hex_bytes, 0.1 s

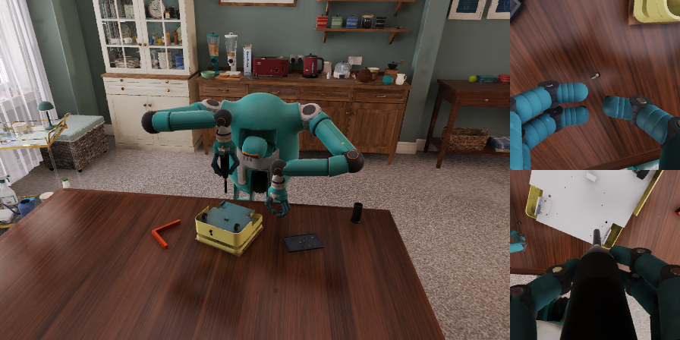R -116 645 1242, 1 100 5, -100 1 1, 23, tips 0 -20 145, 12 21 147, -12 19 146. L 106 871 1260, 0 100 0, -84 0 54, 12, tips 0 15 130, 12 -14 131, -12 -12 131. Base. Camera 922, 0 46 89, 100 -1 0

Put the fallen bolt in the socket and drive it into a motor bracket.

800800800800800800EFD8008008008008008008008008007F080281A800800874E4D80081A7F38008117F28008107F3800800800
